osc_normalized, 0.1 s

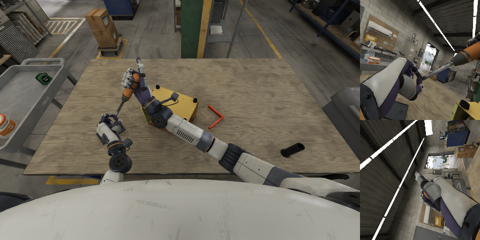R 497 206 429, -8 68 73, 99 15 -3, 0, tips 67 94 79, 21 36 73, 5 32 67, -11 29 65, -28 41 73. L 452 295 224, 96 -3 -27, -18 -83 -54, 0, tips 17 -43 104, 19 -53 108, 7 -45 63, -10 -43 56, -22 -42 51. Base. Head 0 58. Camera 119 -1 718, 53 0 -85, 0 -100 0

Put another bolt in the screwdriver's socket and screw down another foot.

[0.000, 0.000, 0.000, 0.000, 0.000, 0.000, 1.00, 0.000, 0.000, 0.000, 0.000, 0.000, 0.000, 0.000, 0.000, 0.000, 0.000, 0.000, 0.000, 0.000, 0.000, 0.000, 0.002, 0.002, 0.003, -0.007, 0.006, -0.070, 1.00, 0.000, 0.000, 0.000, 0.000, 0.000, 0.000, 0.000, 0.001, 0.007, 0.000, 0.001, 0.010, 0.000, 0.000, 0.000, 0.000, 0.000, 0.000, 0.000, 0.000]
